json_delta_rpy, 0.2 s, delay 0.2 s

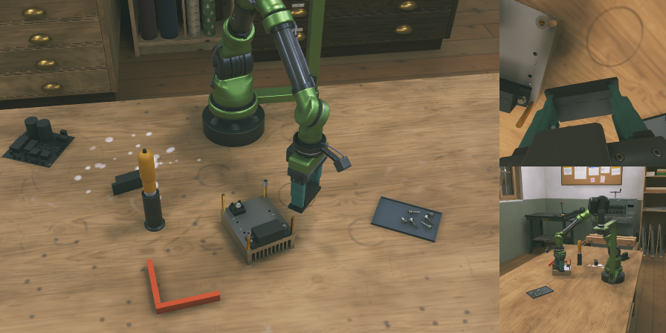R 370 121 93, 0 0 -100, -77 63 0, 63. Camera 1372 -139 1070, -74 10 -66, 13 99 0

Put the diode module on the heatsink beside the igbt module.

{"arm": {"position": {"x": 9.7, "y": -26.0, "z": 11.3}, "rotation": {"roll": 0.1, "pitch": -0.1, "yaw": -7.7}, "grip": 0.54}}
